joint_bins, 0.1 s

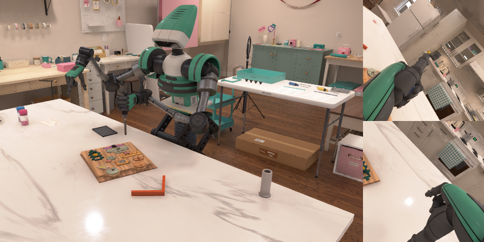R joints 52 45 -12 108 52 -99 14, 542 -287 275, 0 0 -100, 98 19 0, 71, tips 15 -12 123, 16 104 124, 6 44 74, -10 41 65, -21 39 60. L joints 43 23 -66 122 132 84 -19, 519 -7 281, 85 -52 6, -52 -86 -1, 0, tips 65 -95 80, 22 -36 72, 5 -36 73, -11 -29 65, -28 -39 71. Torso joints 225. Base. Camera 1409 1269 713, -70 -63 -34, -68 74 2

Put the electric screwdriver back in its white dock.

128 128 128 128 128 128 128 189 128 128 128 128 128 128 128 128 128 128 128 128 128 128 128 134 123 135 133 136 132 116 0 128 128 128 128 128 128 128 128 128 128 128 128 128 128 128 128 128 128 128
